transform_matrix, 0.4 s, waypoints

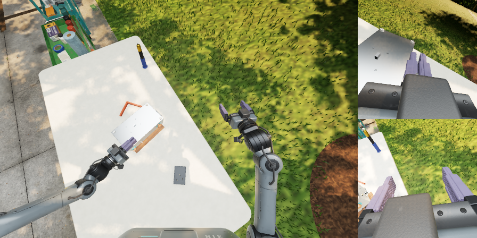R 506 -248 1183, 89 15 -43, 17 -99 0, 94. L 372 243 1039, 76 -63 -17, -61 -78 15, 6. Base. Head 0 69. Camera 216 0 1757, 36 0 -93, 0 -100 0
right matrix: 0.422 0.169 0.891 0.506 0.069 -0.986 0.154 -0.248 0.904 -0.003 -0.428 1.183; gripper: 0.094
left matrix: 0.227 -0.614 0.756 0.372 0.006 -0.775 -0.632 0.243 0.974 0.148 -0.173 1.039; gripper: 0.006
base: 0.000 0.000 0.000
head: 0.001 1.200

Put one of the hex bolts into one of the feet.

right matrix: 0.433 0.168 0.886 0.505 0.072 -0.986 0.152 -0.249 0.899 -0.002 -0.438 1.183
left matrix: -0.044 -0.522 0.852 0.339 0.081 -0.852 -0.517 0.308 0.996 0.046 0.080 1.001; gripper: 0.000
head: 0.000 1.200
